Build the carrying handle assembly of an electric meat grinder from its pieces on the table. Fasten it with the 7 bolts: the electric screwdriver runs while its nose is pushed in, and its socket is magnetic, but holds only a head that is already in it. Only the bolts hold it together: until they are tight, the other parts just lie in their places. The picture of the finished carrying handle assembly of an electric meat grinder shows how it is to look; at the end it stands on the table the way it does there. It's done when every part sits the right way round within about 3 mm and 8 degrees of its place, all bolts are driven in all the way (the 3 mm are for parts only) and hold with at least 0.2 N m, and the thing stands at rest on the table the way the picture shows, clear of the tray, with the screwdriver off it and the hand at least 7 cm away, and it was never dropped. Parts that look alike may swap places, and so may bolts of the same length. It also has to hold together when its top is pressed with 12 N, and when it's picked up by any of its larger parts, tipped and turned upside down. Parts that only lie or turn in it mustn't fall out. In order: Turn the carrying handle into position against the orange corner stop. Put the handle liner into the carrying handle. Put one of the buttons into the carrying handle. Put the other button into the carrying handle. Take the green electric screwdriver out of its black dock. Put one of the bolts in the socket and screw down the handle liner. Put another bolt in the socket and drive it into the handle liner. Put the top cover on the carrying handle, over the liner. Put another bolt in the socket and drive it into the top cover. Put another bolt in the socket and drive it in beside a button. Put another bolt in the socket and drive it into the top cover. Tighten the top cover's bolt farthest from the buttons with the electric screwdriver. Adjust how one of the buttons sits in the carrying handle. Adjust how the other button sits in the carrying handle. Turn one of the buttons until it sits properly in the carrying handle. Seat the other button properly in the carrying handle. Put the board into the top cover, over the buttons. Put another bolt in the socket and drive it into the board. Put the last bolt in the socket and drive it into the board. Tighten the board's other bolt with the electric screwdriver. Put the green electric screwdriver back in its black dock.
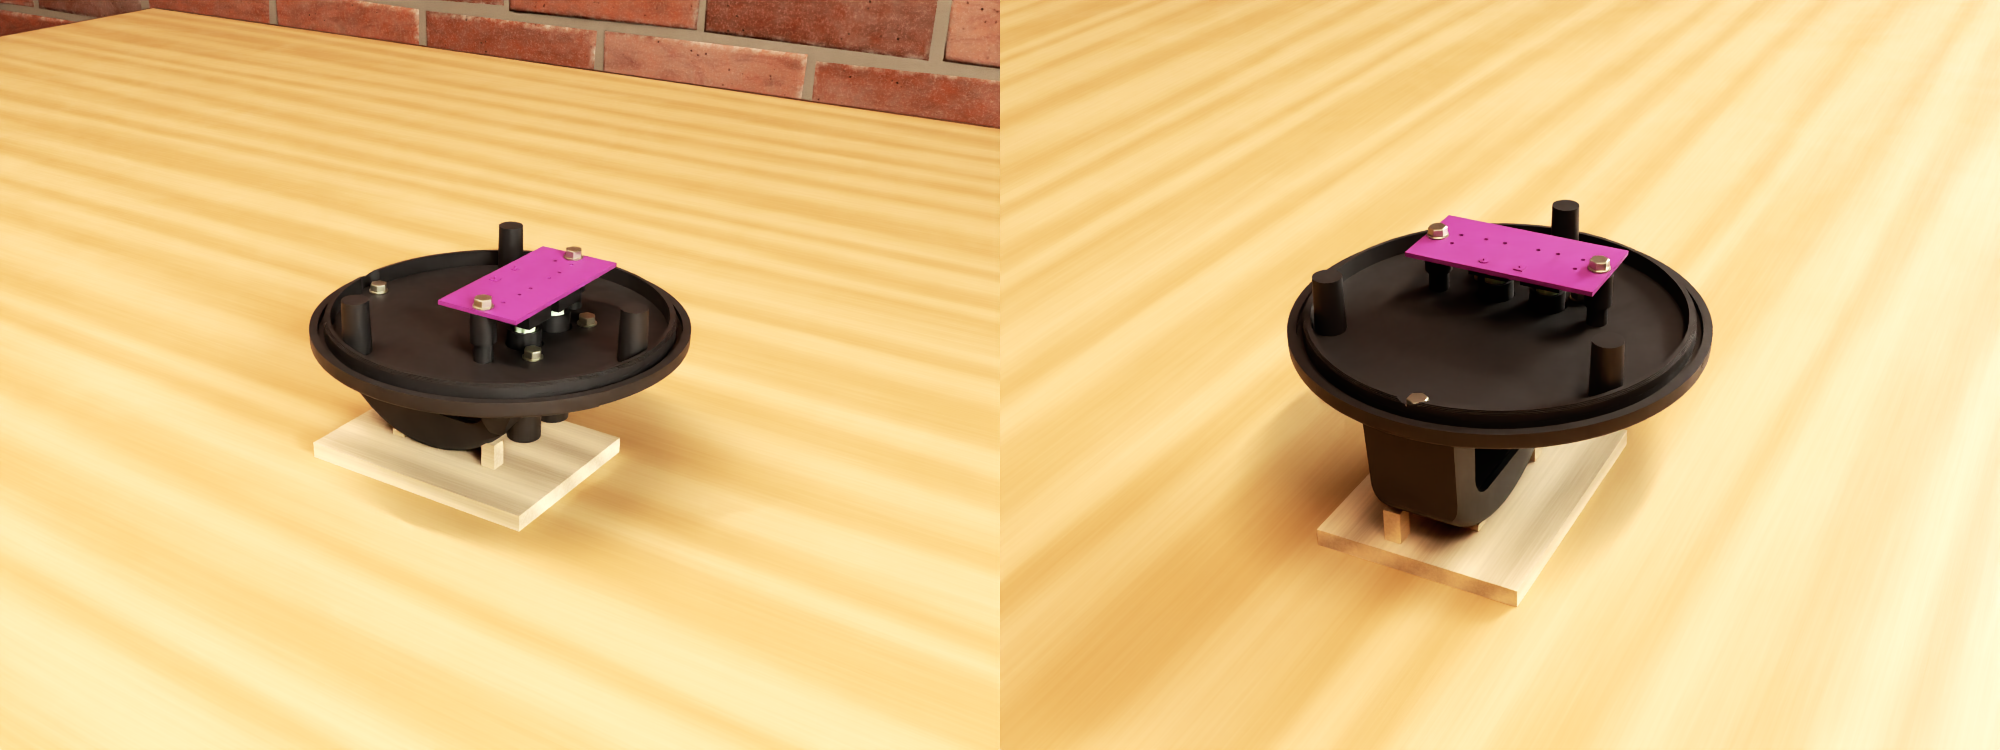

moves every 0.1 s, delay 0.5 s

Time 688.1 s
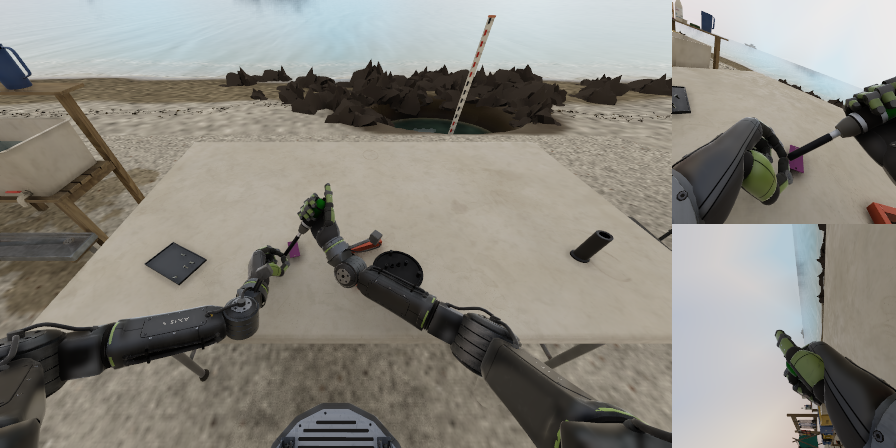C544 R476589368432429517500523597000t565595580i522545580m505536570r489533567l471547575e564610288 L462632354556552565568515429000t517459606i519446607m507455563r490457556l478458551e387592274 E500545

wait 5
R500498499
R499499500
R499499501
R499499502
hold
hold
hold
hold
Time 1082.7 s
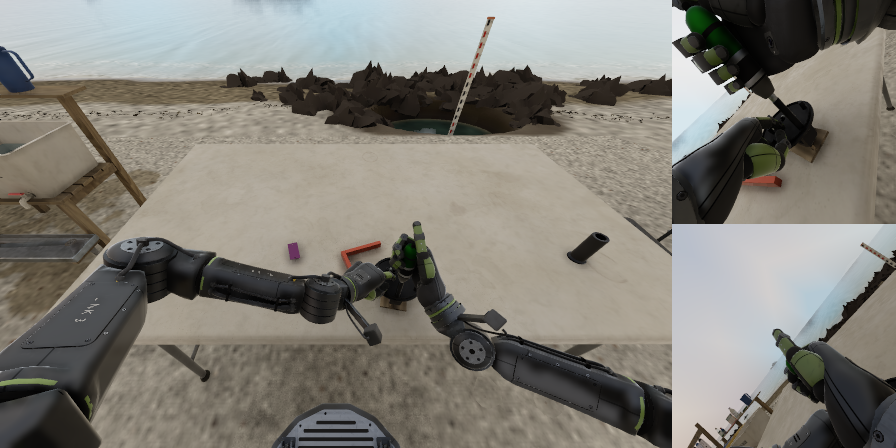C545 R523591325407481531535479591000t569594579i522547583m506537572r489536572l472543574e621593252 L523636325520596519432528432000t533422595i529390621m505460564r491462559l478463555e421580306 E500545

hold
hold
R500501500 Li498515505
R499500500
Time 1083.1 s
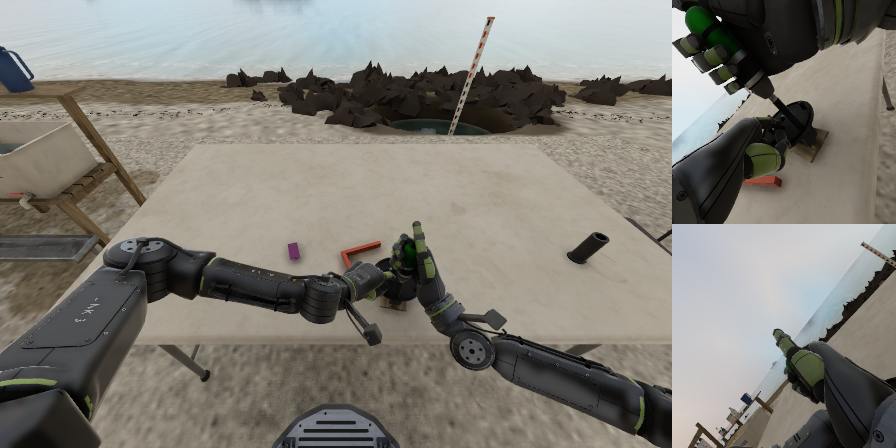C545 R523591325407481531535479591000t569594579i522548583m506536572r489535571l472543574e621594252 L523636325520596519432528432000t533422595i529390621m505460564r491462559l478463555e421580306 E500545

R499498501
R499496501 Li499515504
R499493500 Li499514504
R499489500
R499485500m500501497
R501483500 Li500514503
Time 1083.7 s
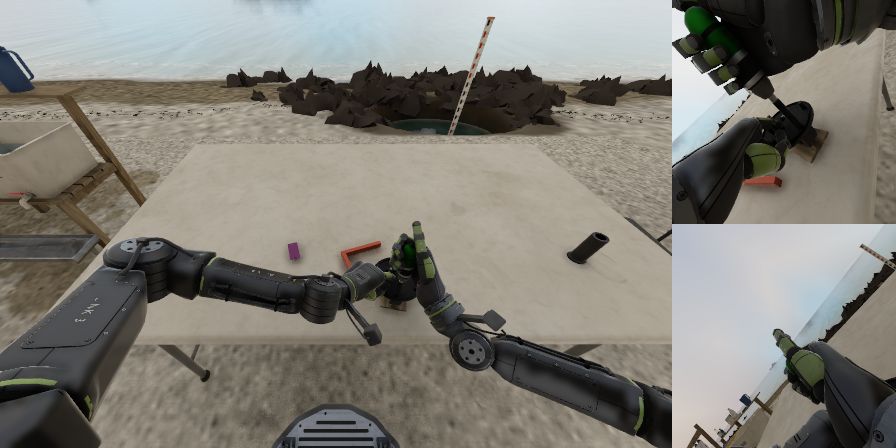C545 R523591325407481532535479591000t569594579i522548583m506536572r489535571l472543574e621594252 L523636325520596519432528432000t533422595i528390622m505460564r491462559l478463555e422580306 E500545

R505481503500501500500 Li500513503
R516483509500505500500 Li500514503
R527487515501509499500 L497505498
R534490519500511499500 L498501499i499513504
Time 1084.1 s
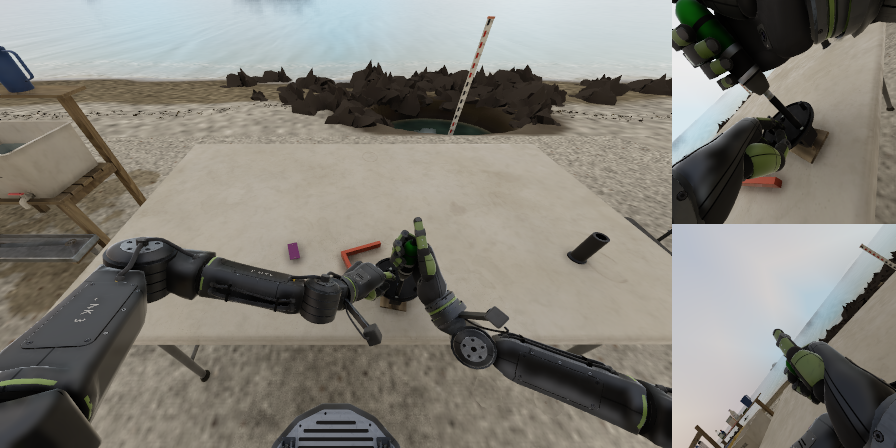C545 R523587325407480531535479591000t568594579i522547583m506536572r488535571l472543574e621593252 L523635325520596519432528432000t533422595i528391622m505460564r491462559l478463555e421580305 E500545

R536491521500512500500 L498496499
R537491521500512500500 L498484500
R538491522500512499500 L495473500e498477507
R537491522500512499500 L488468500i500497499
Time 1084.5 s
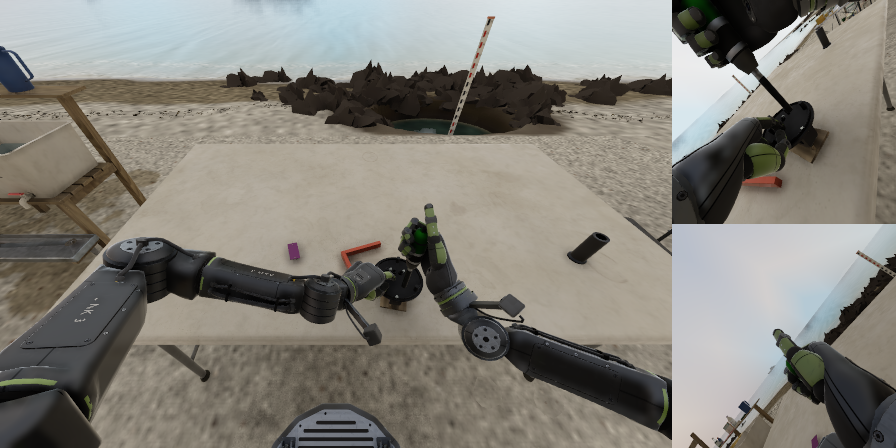C545 R530581329410480538542478588000t568594579i522547583m506536571r488535571l472543574e624588251 L523636325520596519432528432000t533422595i529391621m505460564r491462559l478463555e421580305 E500545

R536491522500513500500 L481472499i500491498
R536491522500513500500 L483482498i500490497
R537491522500512499500 L489491499i500492497
R538492522500512499500 L495497499
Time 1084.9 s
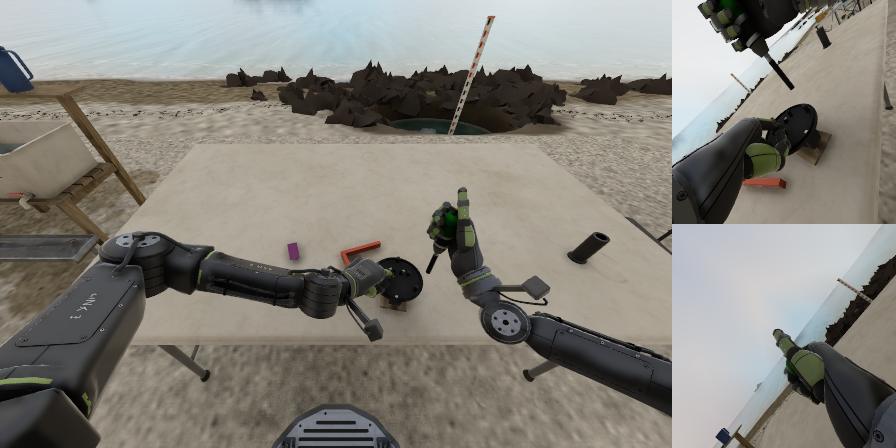C545 R547578340417480553556478580000t568594579i522547583m506536571r488535571l472543574e627581249 L522629326519597518432526431000t533422595i528403625m505460564r491462559l478463555e421575307 E500545

R539493522500512500500
R538493521500512500500e501495505
R536491520500512500500
R526493515500509499500
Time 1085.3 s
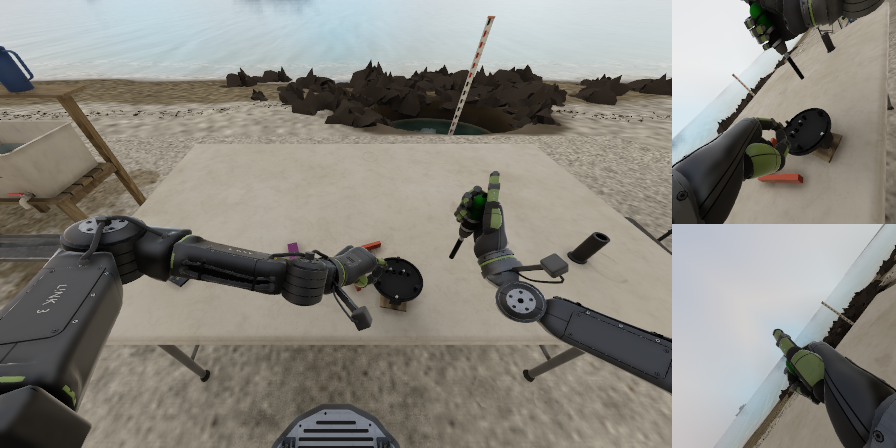C545 R563575350428480567570478568000t568594579i522547583m506536571r488535571l472543574e629577249 L516621325518597518432525431000t533422595i528392622m505460564r491462559l478463555e414569306 E500545

R516496509500506499500
R507498504499503500500
hold
hold
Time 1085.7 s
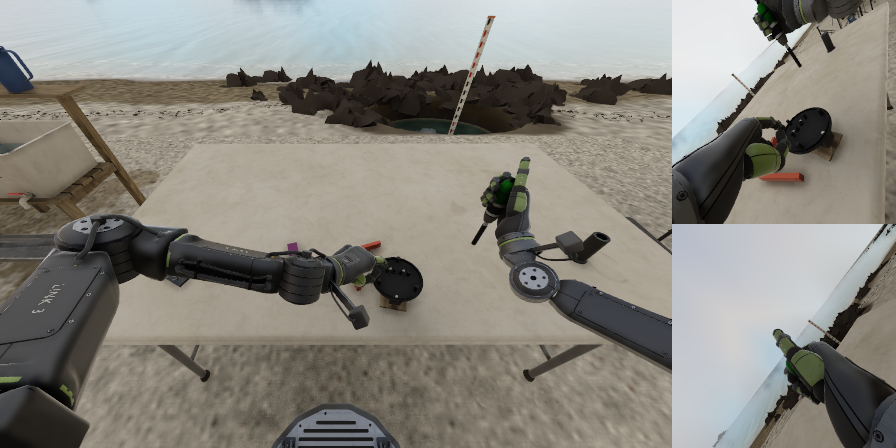C545 R581572360441479578581478555000t568594580i522547583m506536571r488535571l472543574e629575250 L516621325518597518432525431000t533422595i528390621m505460564r491462559l478463555e414569306 E500545

hold
hold
hold
hold
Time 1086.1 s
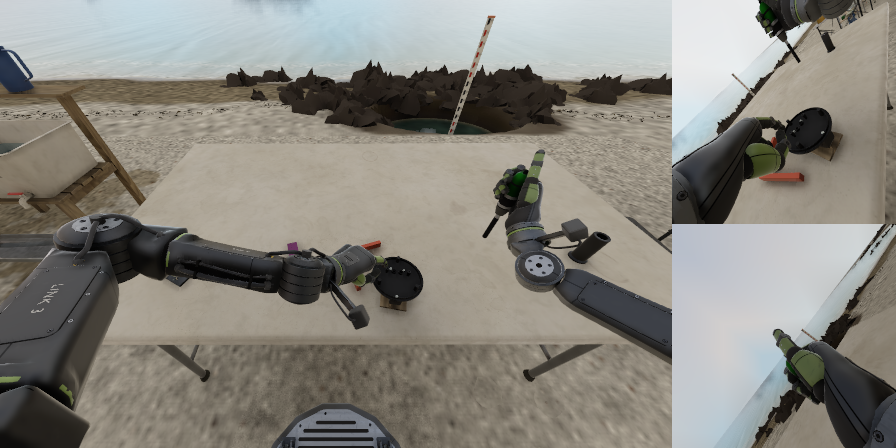C545 R586571363445480581583478551000t568594580i522547583m506536571r488535571l472543574e629575251 L516621325518597518432525431000t533422595i528390621m505460564r491462559l478463555e414568306 E500545

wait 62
Lt500501501
Lt499513514i497501501m500500501
Lt494541529i492502502m501499504r500500502l500499501
Lt488567529i491504503m501498507r500499505
Lt487566516i492504502m501499506l501499504
Lt487552501i494503501m500499505r500499504l501499504
Lt492529496m500498504r499499503
hold
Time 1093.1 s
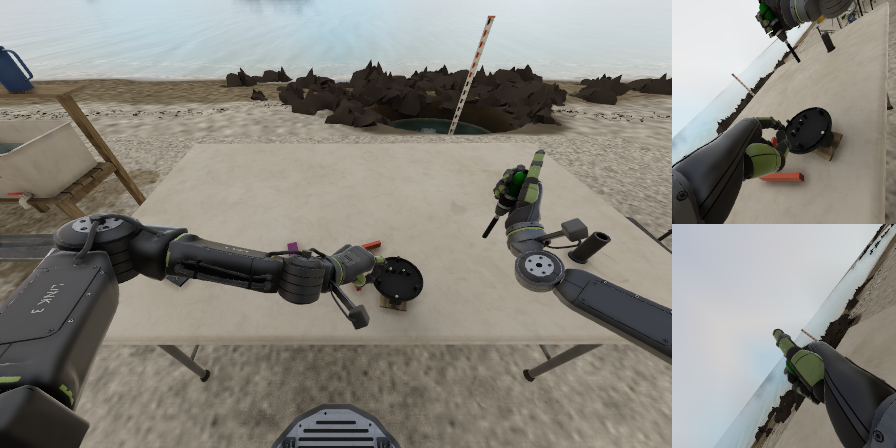C545 R586571363445480581583479551000t568594580i522547583m506536571r488535571l472543574e629575251 L516621325518597518432525431000t533429603i527390621m505460565r491462559l478463555e414568306 E500545

Lr500499501
Lr500499501
Lt500497501i500503501
L501498501500499501500t500489501i500512502
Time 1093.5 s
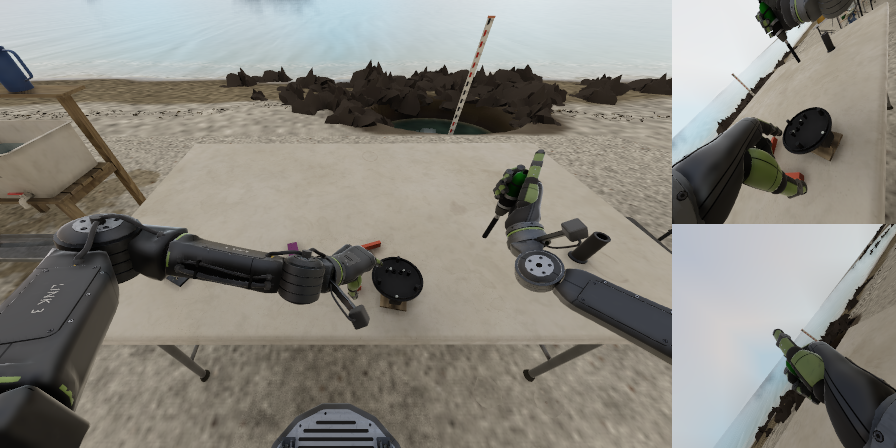C545 R586571363445480581583479551000t568594580i522547583m506536571r488535571l472543574e629575251 L516621325518597518432525431062t518503626i516394624m506458572r491461564l479462559e414568306 E500545

L504497503499497502500t500489501
L512497507498492504500t500488500i500513500
L521498511498488507500t500490500i500511500e542493515
L527499515497485509500t500488500i500511500
L530500517496484510500t500487500i500512500
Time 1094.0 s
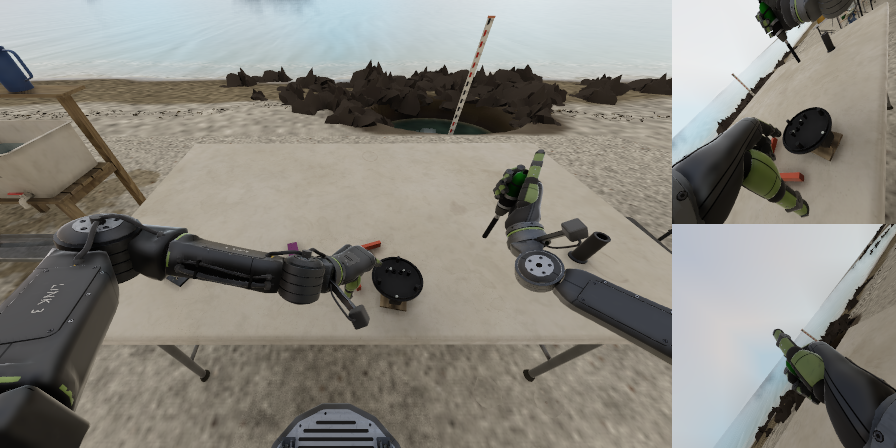C545 R586571363445480581583479551000t568594580i522547583m506536571r488535571l472543574e629575251 L516621325518597518432525431069t515510624i515396624m506456574r490460566l479461559e415568306 E500545

L530501518495483509500t500489500i500511500
L529502518495484509500t500490500i500512500
L523504514495487507500t500491500i500512500e547510496
L516506509497490505500t500491500i500508500e534517493
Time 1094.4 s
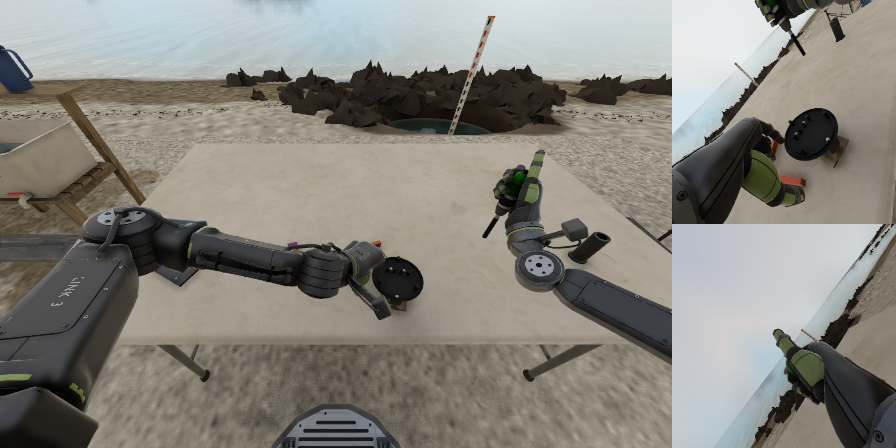C545 R586571363445480581583479551000t568594580i522547583m506536571r488535571l472543574e629575251 L522621330508598516440518422045t515495625i515414626m506456574r490460566l479461559e431566312 E500545

L508506505499494503500t500490500i500506500e520517493
L502504502500498501500t500496499i500507498
L499503500t501486496i502518495m500500497r500500497l500499498
Lt502480493i504523492l501500497e501505498
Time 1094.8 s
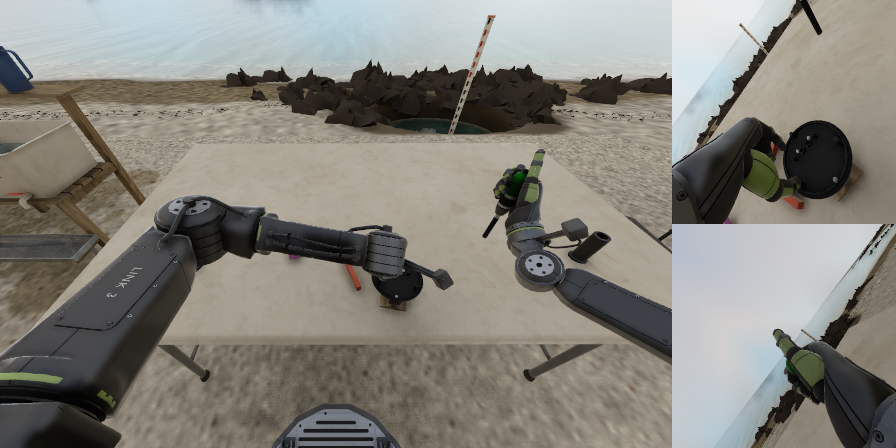C545 R585571363445480581583479551000t568594580i522547583m506536571r488535571l472543574e629575251 L534622337491599508459504409024t515481625i515428626m506456574r490460566l479461559e453567312 E500545

Lt502484495i503515495m500500497r500500497l501500497
Lt499507503i497487504m500500502r500500502l500500502
Li498486504r500500502l500500502
Lt499508503i498488503r500500502
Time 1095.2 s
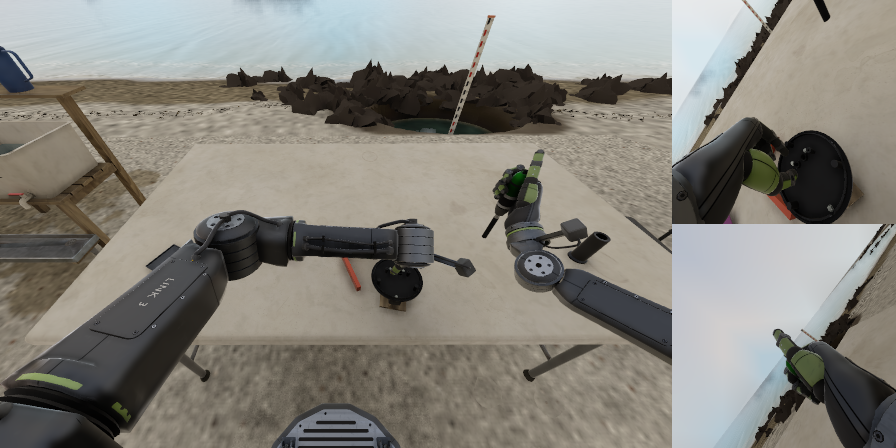C545 R585571363445480581583478551000t568594580i522547583m506536571r488535571l472543574e629575251 L537625339487599504466499406009t515471624i516438625m506456574r490460566l479461559e458572310 E500545

Li499495501r500500501l500500501
Li499499500
hold
hold
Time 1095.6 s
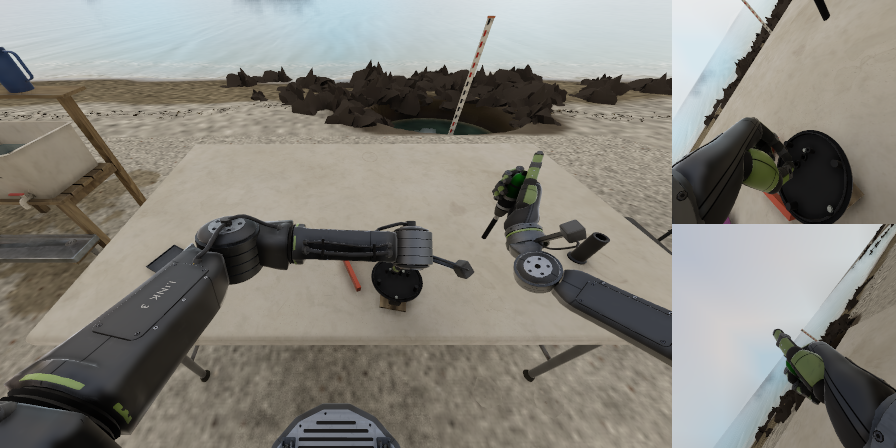C545 R585572363445480581583479551000t568594580i522547583m506536571r488535571l472543574e629575251 L538626339487599504466500406000t516464623i517445624m506456573r490460564l479461558e458573310 E500545

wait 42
L499499498
L499502498
L500504498
L500505498500499500500
L499505498
L499504499
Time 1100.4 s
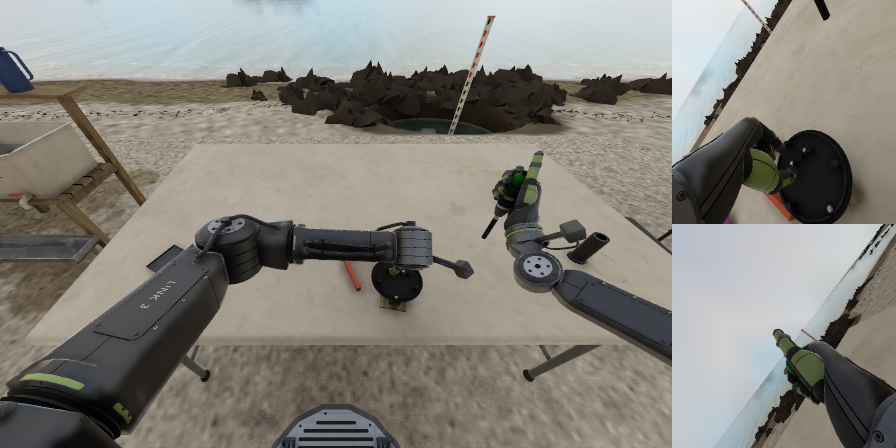C545 R585572363445480581583479551000t568594580i522547583m506536571r488535571l472543574e629575251 L537626339487599505466500406008t515470625i515437625m506456574r490460566l478461559e458573310 E500545

L499503499
L499502499
hold
hold
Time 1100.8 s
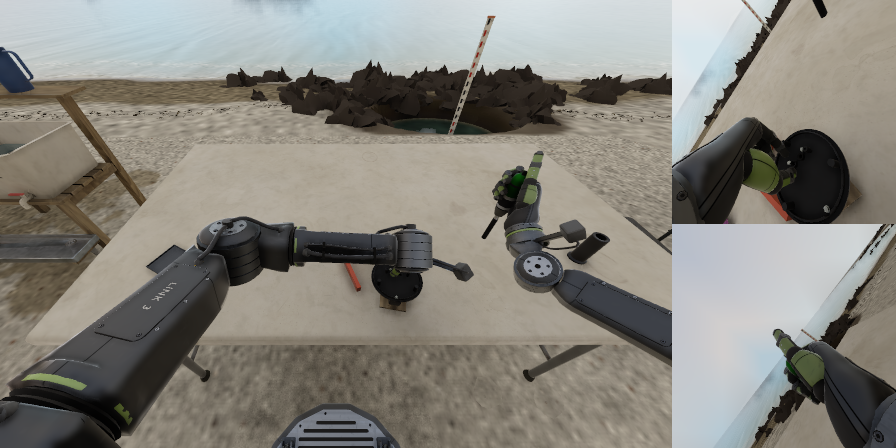C545 R585572363445480581583479551000t568594580i522547583m506536571r488535571l472543574e629575251 L538628339487599504466500406008t515470625i515437625m506456574r490460566l478461559e458575310 E500545

hold
hold
hold
hold
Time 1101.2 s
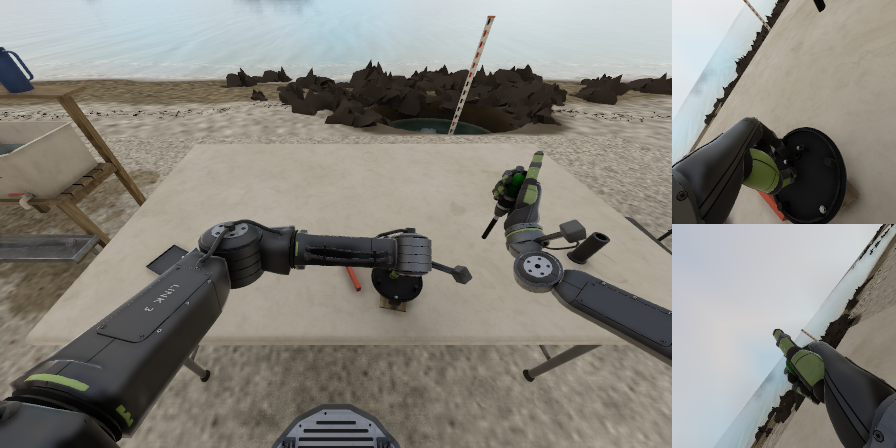C545 R585572363445480581583479551000t568594580i522547583m506536571r488535571l472543574e629575251 L538629339487599504466500406008t515470625i515437625m506456574r490460566l478461559e458575309 E500545

Lt500500499
hold
hold
hold
Lt500500501i499499501
hold
hold
Li500498500
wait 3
Li499498500
hold
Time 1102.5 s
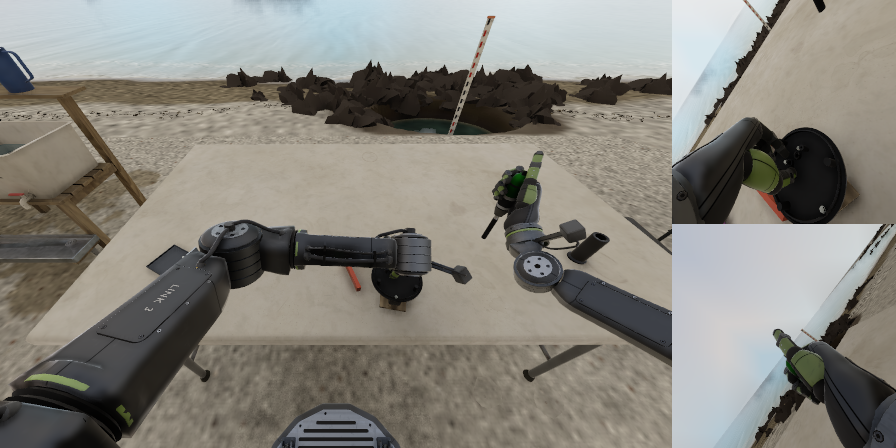C545 R585572363445480581583478551000t568594580i522547583m506536571r488535571l472543574e629575251 L538629339487599504466500406008t515470625i515437625m506456574r490460566l478461559e458575310 E500545

Lt500500499
hold
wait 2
Lt500500501i500500501
hold
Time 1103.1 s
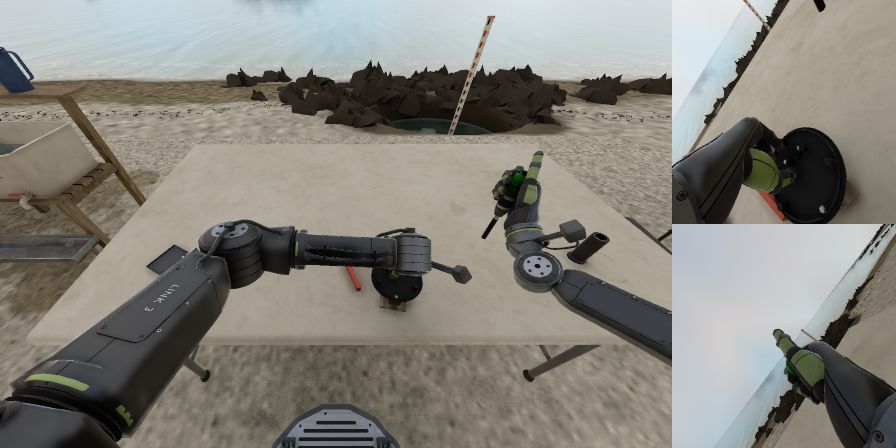C545 R585572363445480581583479551000t568594580i522547583m506536571r488535571l472543574e629575251 L538629339487599504466500406008t515470624i515436625m506456574r490460566l478461559e458575310 E500545

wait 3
Li500499500
hold
Li500499499
hold
hold
Li499500500
Li500501500
Lt500501499
hold
L499500499
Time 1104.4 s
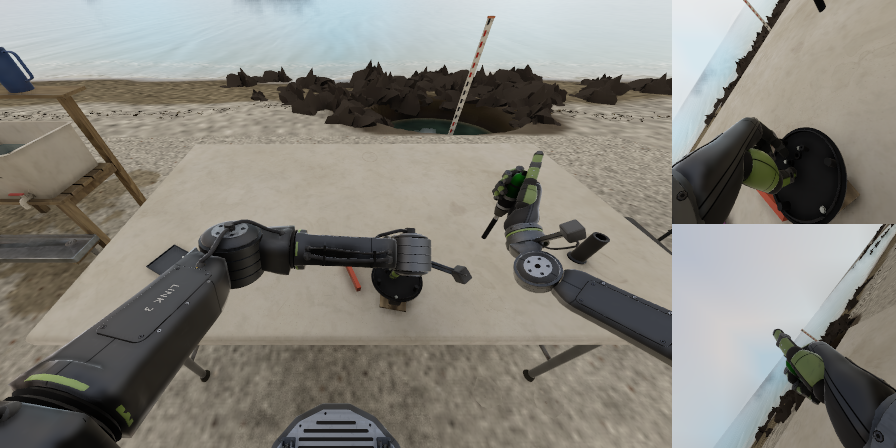C545 R585572363445480581583479551000t568594580i522547583m506536571r488535571l472543574e629575251 L538629339487599504466500406008t515469624i515437625m506456574r490460566l478461559e458575309 E500545

Li500499500
Lt500496499i500503499m500500499r500500499l500500499
Lt501491498i501507498m500500497r500500497l501500497
Lt501487497i502512497
Lm500500497r500500497l501499497
Lt500498500i500501500m500500497r500500497l501499498
L499499498t500502501i499498501m500500497l500500498
Lt500506502i499495502m500500497r500500497l500500498
Lt500506502r500499498l500499499
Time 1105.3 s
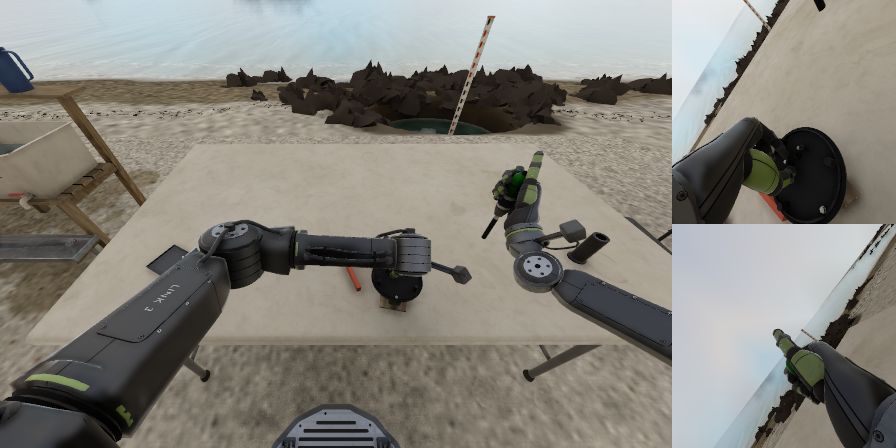C545 R585572363445480581583479551000t568594580i522547583m506536571r488535571l472543574e629575251 L538630339487599504466500406001t516465623i516442624m507456572r490460564l479461558e458575309 E500545

Lt500503501m499500500r500499500l500499500
Lt500501501m500500502r500499502l500500502
Lt499504501i499496501m500501506r500500505l500501505
Lt499497501m500500506r500501506l500502505
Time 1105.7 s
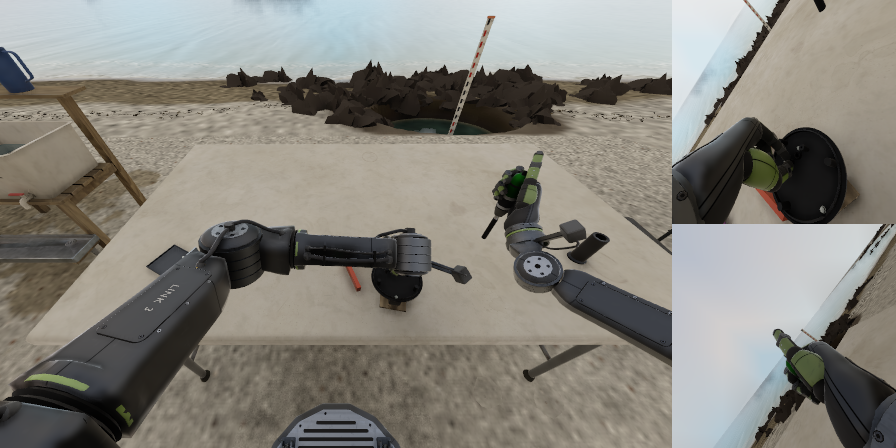C545 R585572363445480581583478551000t568594580i522547583m506536571r488535571l472543574e629575251 L538629339487599504466500406000t515461622i516444623m507456569r490460561l479460555e458575310 E500545

hold
Lt500495500
Lt501494500
Lt501494500
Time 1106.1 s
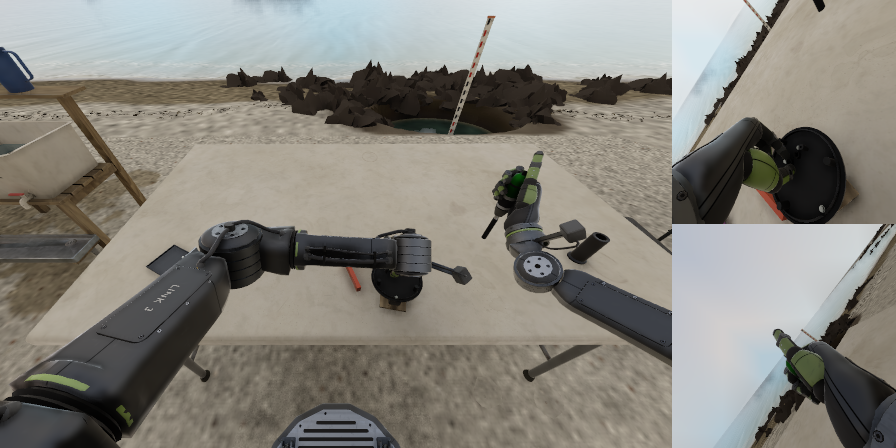C545 R585572363445480581583479551000t568594580i522547583m506536571r488535571l472543574e629575251 L538629339487599504466500406001t515465624i516441625m506456569r490459561l478460555e458575309 E500545

Lt501497499i500503500r500500499
Lt501497498m500500498r500499498l501499498
Lm500500497
Li500501499r500500498
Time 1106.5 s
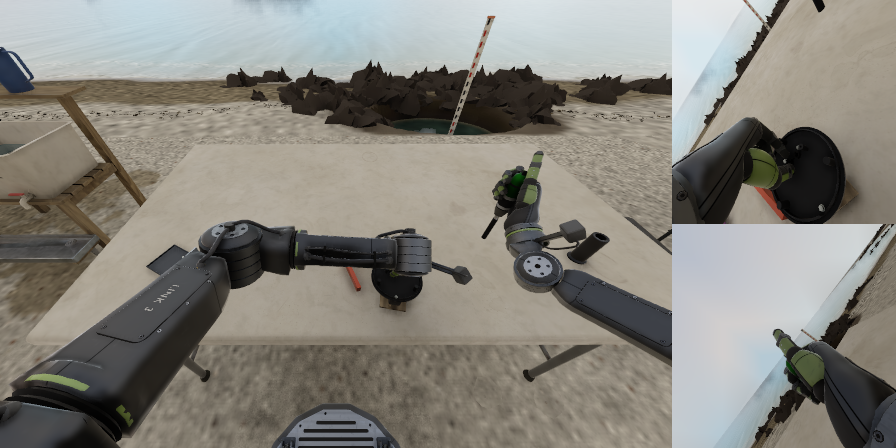C545 R585571363445480581583478551000t568594580i522547583m506536571r488535571l472543574e629575251 L538629339487599504466500406001t514463625i515439625m506456574r490460566l478461559e458575310 E500545

Lr500500498l500500499
Ll500500499
Lm500501499
hold
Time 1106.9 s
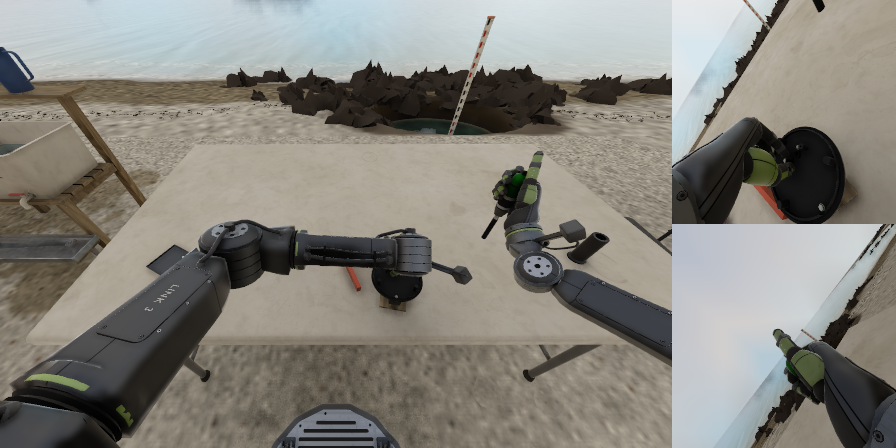C545 R585572363445480581583479551000t568594580i522547583m506536571r488535571l472543574e629575251 L538629339487599504466500406000t515462624i516440626m506456573r490460565l479461558e458575310 E500545

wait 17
Lt500498500
hold
hold
Lt501498499
hold
hold
hold
hold
hold
hold
hold
hold
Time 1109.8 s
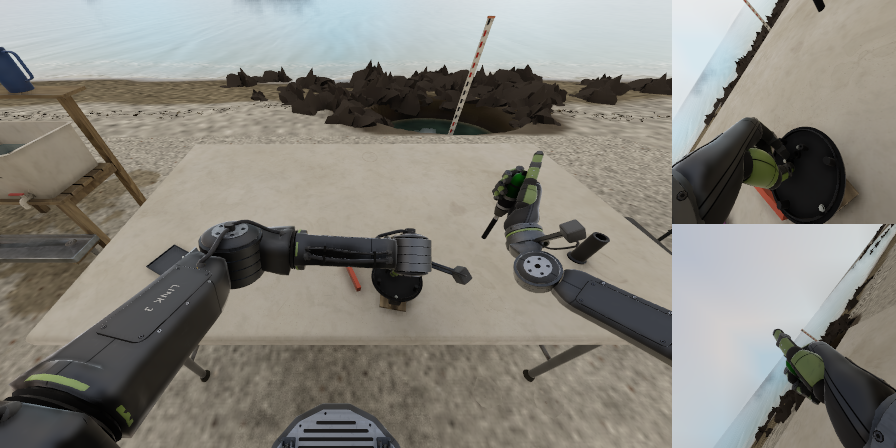C545 R585571363445480581583479551000t568594580i522547583m506536571r488535571l472543574e629575251 L538629339487599504466500406000t515462624i516440625m506457570r490459563l479460557e458575309 E500545

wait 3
L499499499501503500500
L499499499502505499500
L499499499502506499500
L499499499502507499500i500501500e494505500
L499499500502507499500
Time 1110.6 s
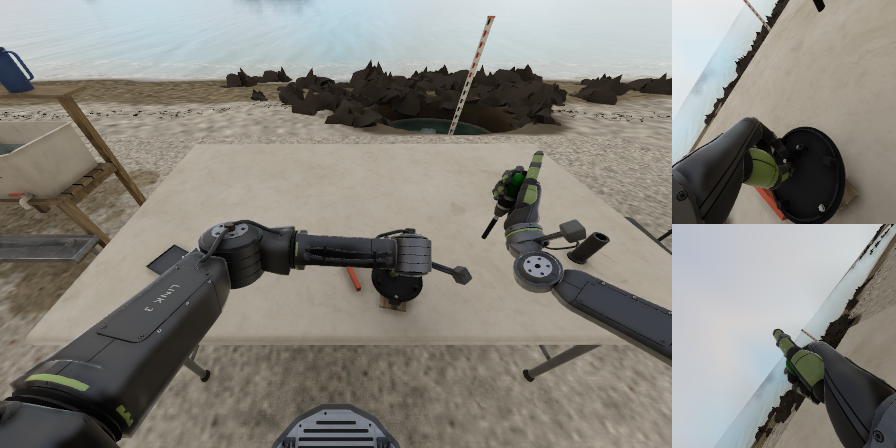C545 R585572363445480581583479551000t568594580i522547583m506536571r488535571l472543574e629575251 L538629339487599504466500406000t515462624i516440625m506457570r490459563l479460557e458575309 E500545

L498500499502506499500e493509498
L498500500501506499500
L499500499501507499500
L499500500501507500500
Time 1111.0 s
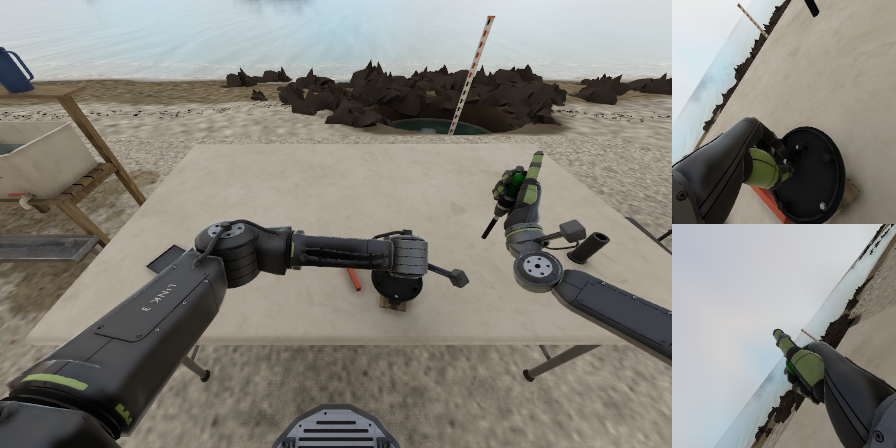C545 R585572363445480581583478551000t568594580i522547583m506536571r488535571l472543574e629575251 L538629339488599508459502409000t515462624i516440625m506457570r490459563l479460557e455576310 E500545

L499500500500506500500
L499500500500506500500
L498500500500506500500
L498500500500506500500
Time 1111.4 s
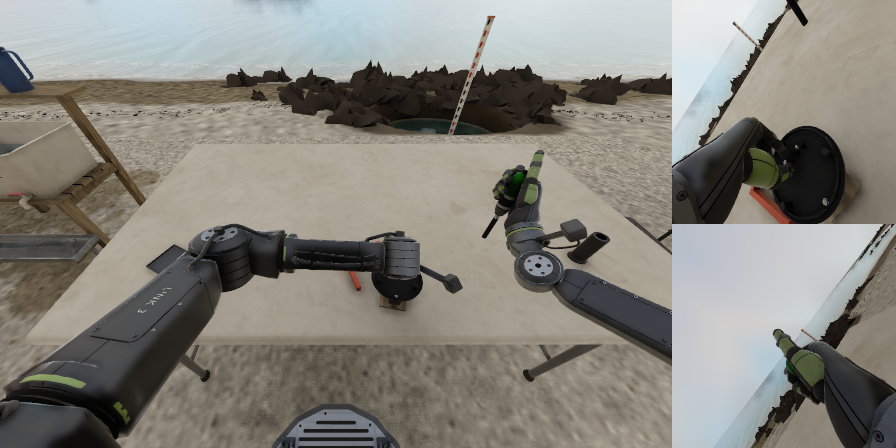C545 R585571363445480581583478551000t568594580i522547583m506536571r488535571l472543574e629575251 L538629339490599511451504413000t515462624i516441625m506457570r490459563l479460557e452578310 E500545

L498499501500506500500
L499500500500506500500
L499500500500506499500
L498500500500507499500
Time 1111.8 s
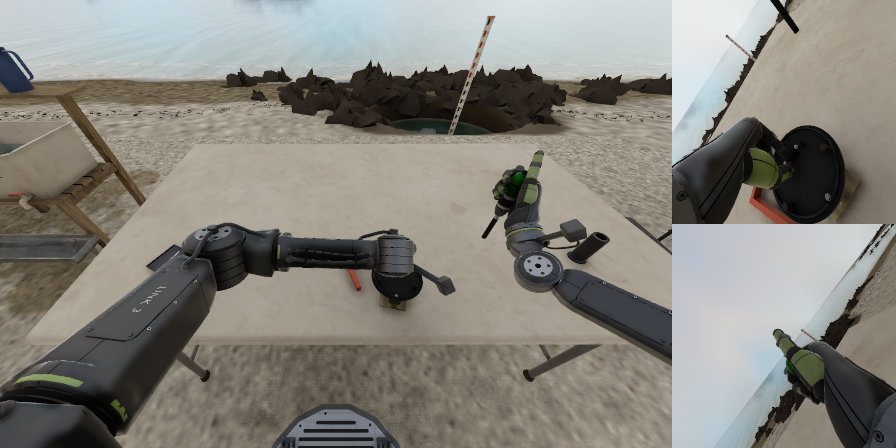C545 R585571363445480581583479551000t568594580i522547583m506536571r488535571l472543574e629575251 L538629339491599512443505418000t515462624i516441625m506457570r490459563l479460557e450577310 E500545

L498500500500507500500
L499500500500506500500
L499501499500506500500
hold
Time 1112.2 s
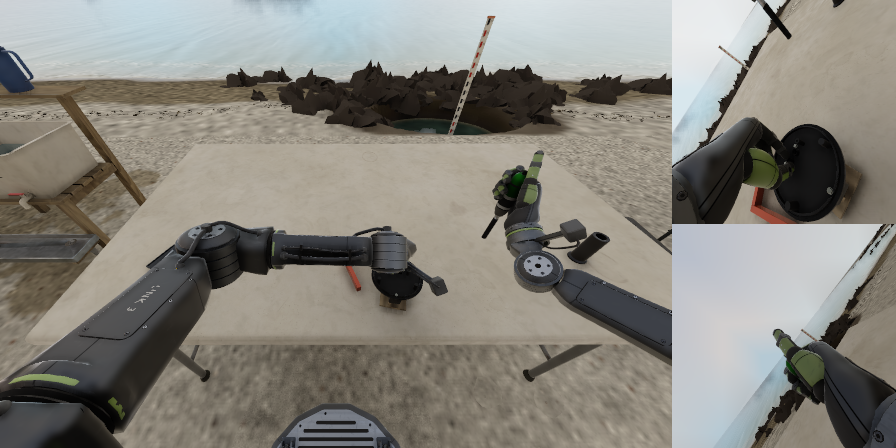C545 R585571363445480581583479551000t568594580i522547583m506536571r488535571l472543574e629575251 L538629339492599513436505424000t515462624i516441625m506457570r490459563l479460557e448577310 E500545

hold
hold
hold
hold
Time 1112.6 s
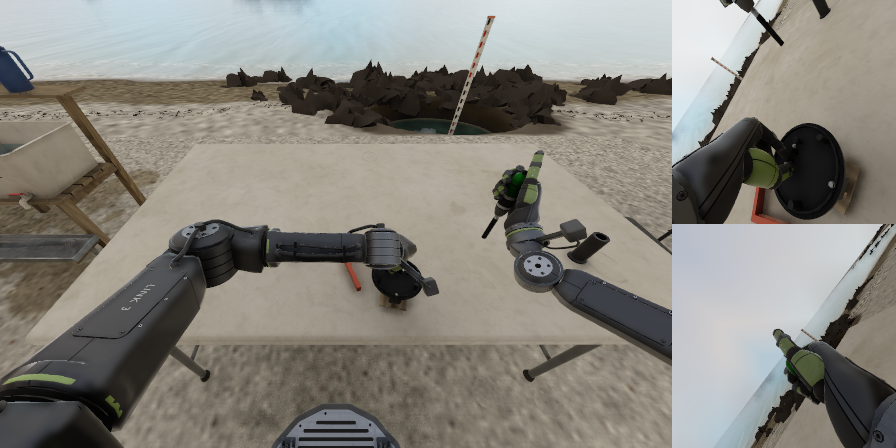C545 R585571363445480581583479551000t568594580i522547583m506536571r488535571l472543574e629575251 L538629339494599513429505430000t516461624i516441625m506457570r490459563l479460557e446576310 E500545

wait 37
L498500500
Lt499502500i500499500m500500501r500500501l500500501
L499499500t499506500i499498500m500500502r500500502l500500502
L499498500t499507501i499497501m500500502
L500495499t500506501m500500502r499500502l500500502
L499493499t499505500i500499500m500500502
L499491499r500500501
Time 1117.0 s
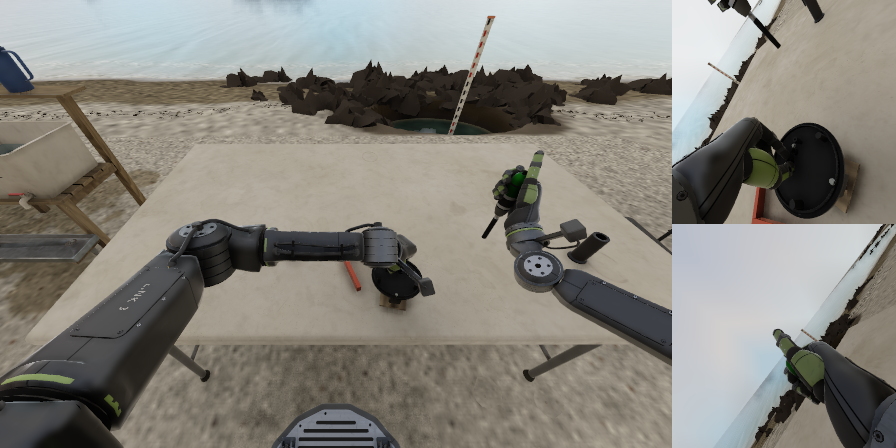C545 R585571363445480581583479551000t568594580i522547583m506536571r488535571l472543574e629575251 L537629340494599513427505432000t516461624i516441625m506457571r490459563l479460557e445576311 E500545

L499490499t499501500
L499489499t500499500
L499488499
L499489499
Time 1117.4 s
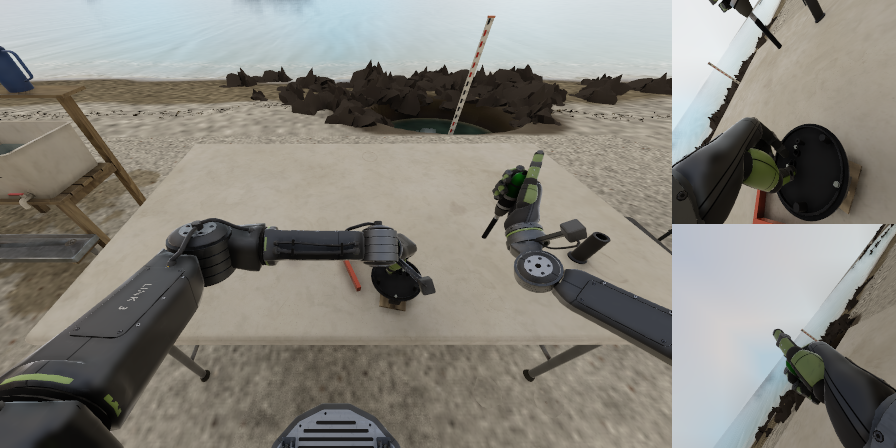C545 R585571363445480581583479551000t568594580i522547583m506536571r488535571l472543574e629575251 L538628339494599513427505432006t515469625i515438626m507457573r490460566l479461559e445575310 E500545

L499493499
L499496499
hold
L499498499
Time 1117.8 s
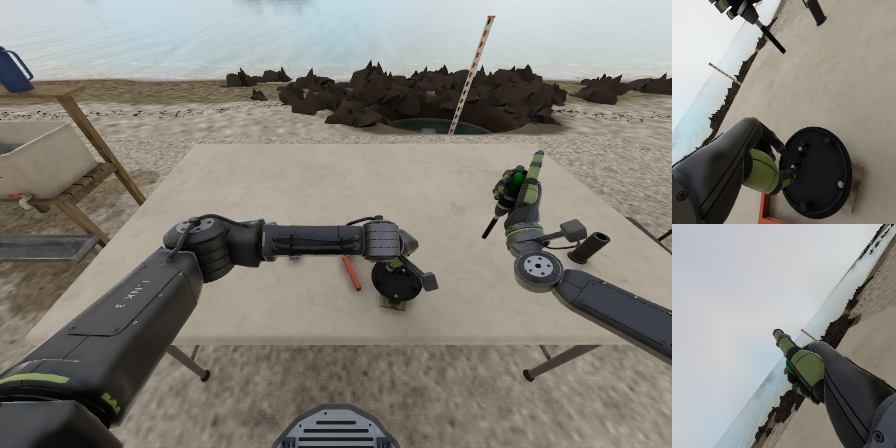C545 R585571363445480581583479551000t568594580i522547583m506536571r488535571l472543574e629575251 L537623340494599513427505432007t515469624i516438625m507457574r490459566l479461560e445573311 E500545

hold
hold
hold
hold
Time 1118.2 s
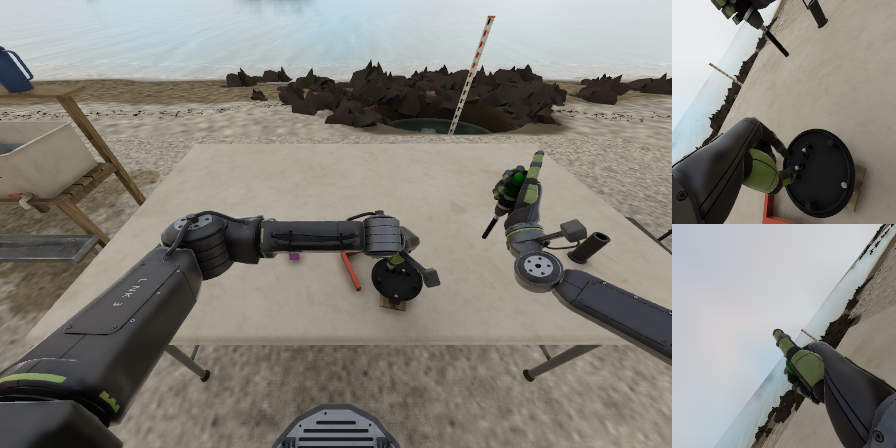C545 R585571363445480581583479551000t568594580i522547583m506536571r488535571l472543574e629575251 L537622340494599513427505432007t515469624i516438625m507457574r490459566l479461560e445573311 E500545

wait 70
Lt500503501i499495501
Lt500514503i499482503
Lt500529502i499469502
Lt501533499i500467498
Lt500529496i501475495
hold
hold
Li500494498
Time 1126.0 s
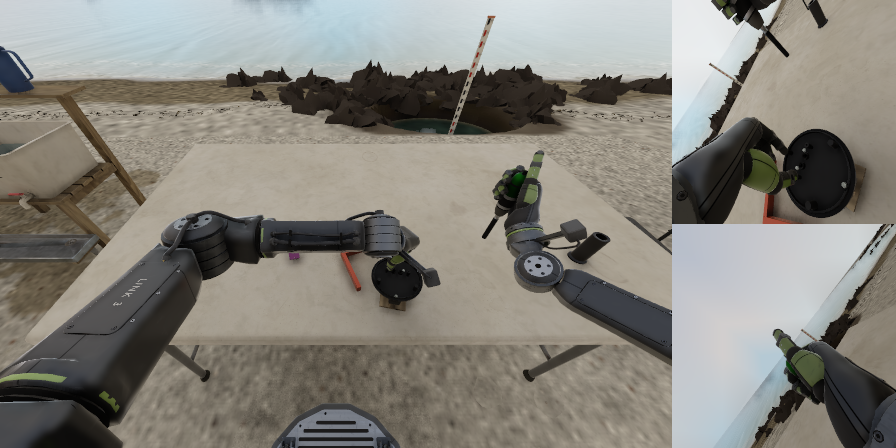C545 R585571363445480581583479551000t568594580i522547583m506536571r488535571l472543574e629575251 L537622339494599513427505432030t515483627i514420628m507457574r490459566l479461560e445573311 E500545

hold
hold
hold
L499497499t500494501i500507501
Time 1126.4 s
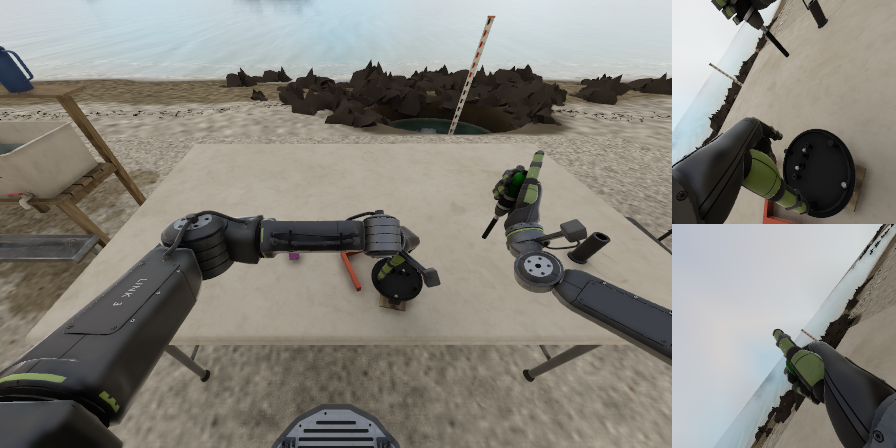C545 R585571363445480581583479551000t568594580i522547583m506536571r488535571l472543574e629575251 L537622339494599513427505432069t515512623i515399625m507457574r490459566l479461560e445573311 E500545

L499492499t500489501i500512501
L499486499500499500500t500486500i500511500e502490503
L499481499499493500500t500488496
L500481499498486500500t500489490i500507489
L500487499498478499500t501488484i501511482
L499494499497472499500t501489486i501510484
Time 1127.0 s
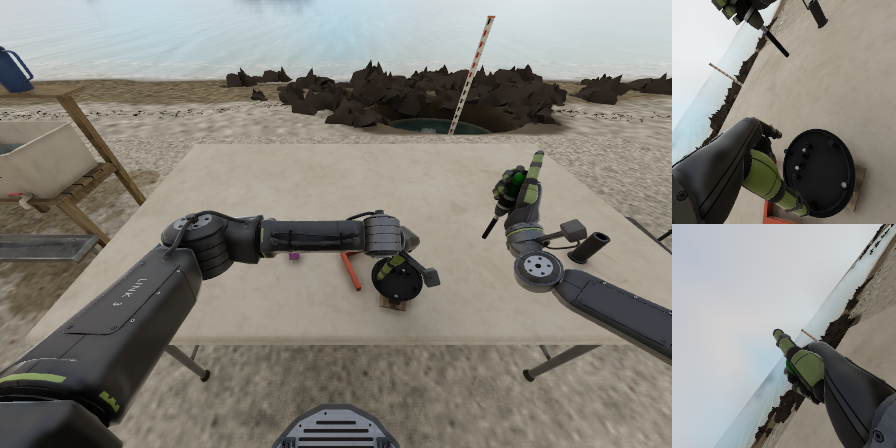C545 R585571363445480581583479551000t568594580i522547583m506536571r488535571l472543574e629575251 L537621339494599513427505432064t515508624i515402626m507457574r490459566l479461560e445572311 E500545

L499498499496469499500t501487492i501509492
L499499499497469499500t501489497i501510498e527500496
L498499499497469498500t501488499i501512500e525492497
L498498500497468497500i501505500e524490497
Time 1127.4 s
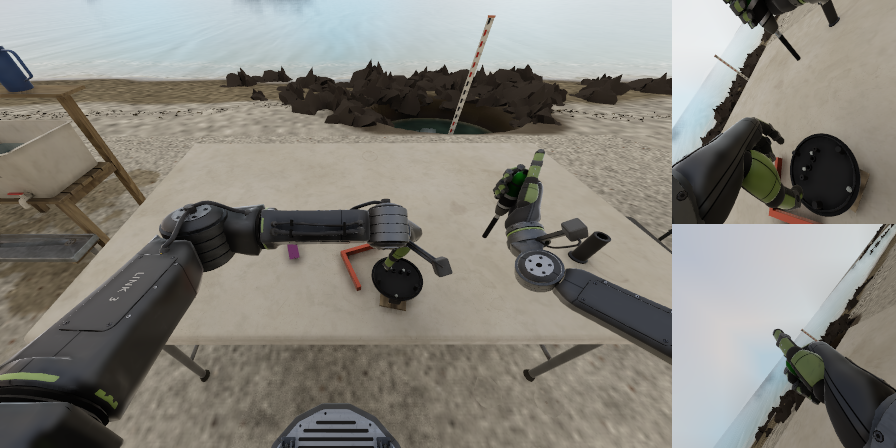C545 R585571363445480581583478551000t568594580i522547583m506536571r488535571l472543574e629575251 L538613339493599510438504422040t515491618i515416620m507457574r490459566l479461560e449568312 E500545

L498499499498468497500i501505500e524489496
L498499498498469497500i500504500e524490495
L498498499498469497500t500502500e523489495
L497500499498470497500t501500500e521493495
